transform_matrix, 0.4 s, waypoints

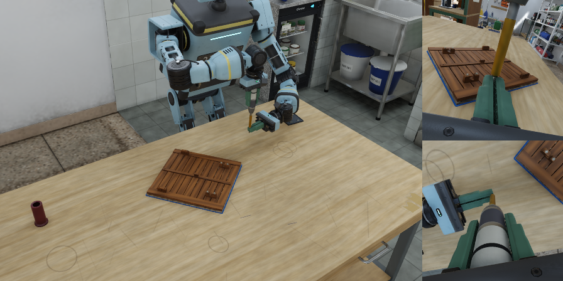R 448 -73 269, 0 1 -100, 2 -100 -1, 31. L 449 -62 128, 5 -100 -7, -100 -5 0, 2. Base. Camera 1628 -1096 1143, -67 47 -57, 56 83 3
right matrix: 1.000 0.017 0.002 0.448 0.017 -1.000 0.006 -0.073 0.002 -0.006 -1.000 0.269; gripper: 0.031
left matrix: 0.007 -0.999 0.050 0.449 -0.068 -0.050 -0.996 -0.062 0.998 0.004 -0.068 0.128; gripper: 0.002
base: 0.000 0.000 0.000

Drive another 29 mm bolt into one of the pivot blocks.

right matrix: 1.000 0.017 0.003 0.447 0.017 -1.000 -0.001 -0.070 0.003 0.001 -1.000 0.262; gripper: 0.001
left matrix: 0.006 -0.999 0.050 0.449 -0.062 -0.050 -0.997 -0.062 0.998 0.003 -0.062 0.130; gripper: 0.000
